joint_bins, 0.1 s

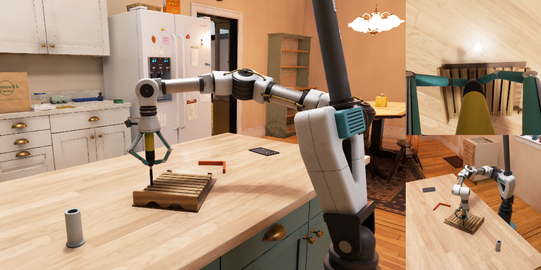R joints 122 -7 -110 49 -64 87 -37, 659 168 96, 2 -2 -100, -3 -100 2, 20, tips 0 -17 166, 16 6 166, -12 10 165. Torso joints 170. Base. Camera -233 831 446, 68 -71 -20, -73 -69 -1

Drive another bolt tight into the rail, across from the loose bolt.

128 128 128 128 128 128 128 8 128 128 128 128 128 128 128 128 128 128 128 128 128
